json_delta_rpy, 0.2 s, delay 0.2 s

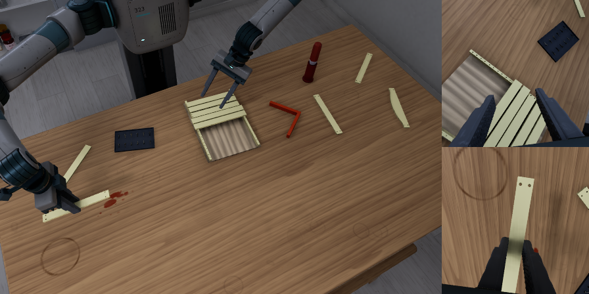R 655 -491 129, 1 21 -98, -99 16 3, 23. L 490 55 170, -2 -48 -88, -76 -56 32, 66. Base. Camera 1269 -336 1133, -50 27 -82, 46 89 2

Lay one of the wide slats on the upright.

{"right": {"position": {"x": -2.9, "y": 47.2, "z": 19.1}, "rotation": {"roll": 7.9, "pitch": -2.1, "yaw": 3.4}, "grip": 0.15}, "left": {"position": {"x": 16.4, "y": 8.5, "z": 5.4}, "rotation": {"roll": -5.8, "pitch": 7.8, "yaw": 8.1}}}
